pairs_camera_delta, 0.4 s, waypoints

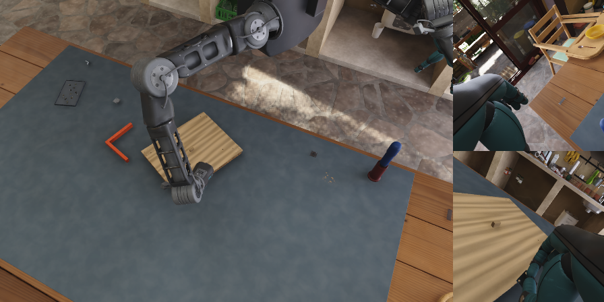R -91 102 1261, 1 38 93, 37 -86 34, 0, tips 18 38 106, 19 55 107, 6 45 64, -10 43 57. L 625 -214 1039, 0 54 84, -70 -60 39, 96, tips 15 12 123, 21 -106 124, 4 -106 125, -13 -107 122. Base. Camera 1172, 0 -54 -84

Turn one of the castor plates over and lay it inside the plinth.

R: position x=-61 y=+28 z=-14 rotation rx=-7.0 ry=+4.5 rz=+5.8 thumb thumb_x=+1 thumb_y=+3 thumb_z=-1 index index_x=+1 index_y=-4 index_z=-2 middle middle_x=+0 middle_y=+0 middle_z=+0 ring ring_x=+0 ring_y=+0 ring_z=+0 | L: position x=+0 y=+0 z=+0 | base forward=+0 left=+0 turn_left=+0.0
